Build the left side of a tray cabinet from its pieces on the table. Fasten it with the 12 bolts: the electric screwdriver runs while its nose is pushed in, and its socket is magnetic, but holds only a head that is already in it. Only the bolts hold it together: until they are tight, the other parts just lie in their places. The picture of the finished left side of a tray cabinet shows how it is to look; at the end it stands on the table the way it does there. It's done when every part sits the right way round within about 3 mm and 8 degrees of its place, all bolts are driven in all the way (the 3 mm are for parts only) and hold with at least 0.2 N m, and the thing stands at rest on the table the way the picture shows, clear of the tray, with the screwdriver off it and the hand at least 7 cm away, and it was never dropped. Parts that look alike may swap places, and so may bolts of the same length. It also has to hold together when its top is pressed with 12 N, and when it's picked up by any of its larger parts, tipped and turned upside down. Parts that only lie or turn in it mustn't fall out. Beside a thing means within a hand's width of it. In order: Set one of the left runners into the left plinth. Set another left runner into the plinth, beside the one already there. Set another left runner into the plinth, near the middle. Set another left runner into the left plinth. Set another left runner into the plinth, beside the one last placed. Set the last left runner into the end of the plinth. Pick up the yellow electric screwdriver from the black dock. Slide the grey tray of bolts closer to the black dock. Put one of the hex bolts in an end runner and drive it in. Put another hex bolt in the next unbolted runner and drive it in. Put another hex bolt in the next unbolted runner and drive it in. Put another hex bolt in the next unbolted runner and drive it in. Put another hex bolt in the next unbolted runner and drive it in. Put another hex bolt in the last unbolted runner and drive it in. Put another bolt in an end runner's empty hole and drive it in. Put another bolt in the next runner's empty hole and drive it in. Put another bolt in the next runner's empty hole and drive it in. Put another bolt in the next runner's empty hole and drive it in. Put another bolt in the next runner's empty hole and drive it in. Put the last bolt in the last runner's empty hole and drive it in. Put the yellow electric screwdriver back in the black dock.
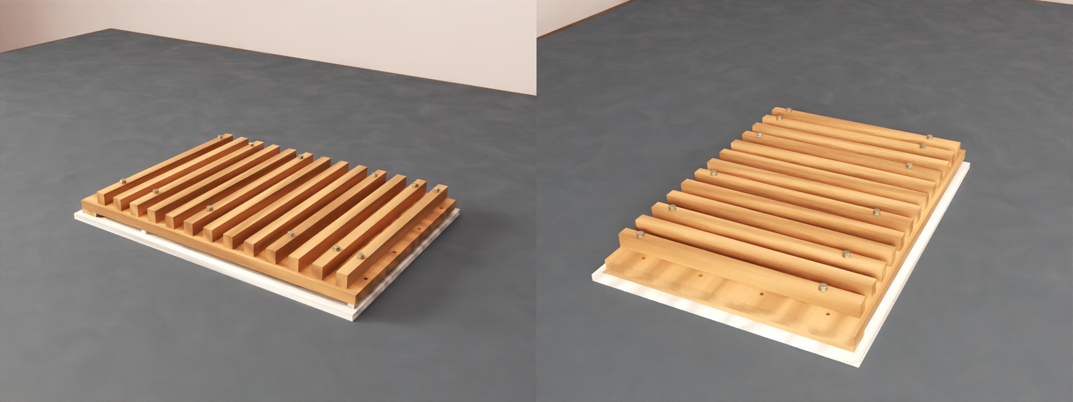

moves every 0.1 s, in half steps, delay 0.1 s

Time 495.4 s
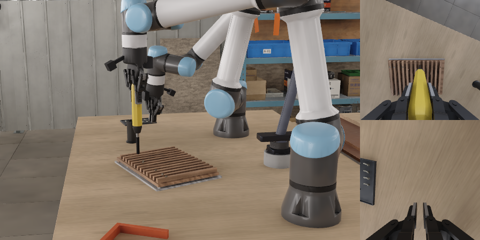C514 R473627768491598517546520414012 L469581637500600500450500587029

R464502576501564514500
R466500574501564516500
R466496574499566516500
R468496574499564516500
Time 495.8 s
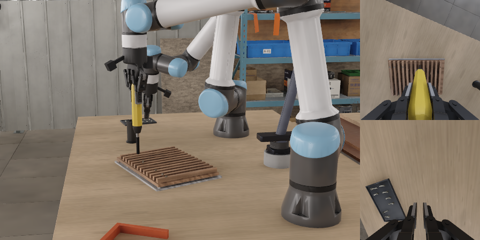C514 R466627784490597521497521402012 L469581637500600500451500587029

R466498578500566518500
R468502576500564518500
R468502578498564519500
R468502578498564519500
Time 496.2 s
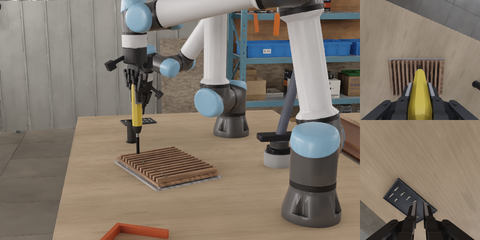C514 R459627801489596525448516416012 L469581637500600500450500587029

R468500576498562519500
R472502565499556516500
R476502556499548516500
R483500540500534512500
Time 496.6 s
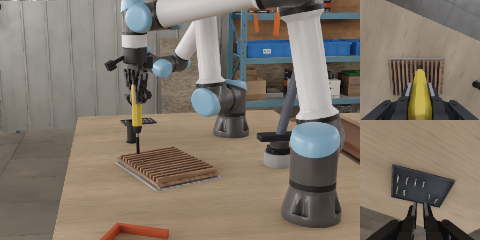C514 R452627816488595528415505447012 L469581637500600500450500587029

R489498525500522508500
R494498513
R499500504
hold
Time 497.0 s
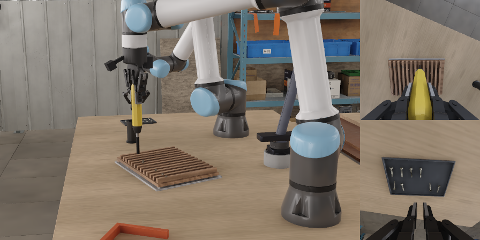C514 R450627821487595529408500460012 L469581637500600500450500587029

hold
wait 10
L502500502
L505504503
L507506503
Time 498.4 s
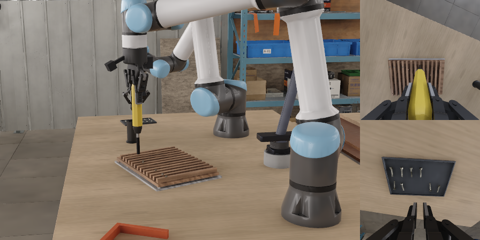C514 R451627821487595529409500459012 L469582637500600500450500587029

L509506502
L509506502
L509506502
L507506503
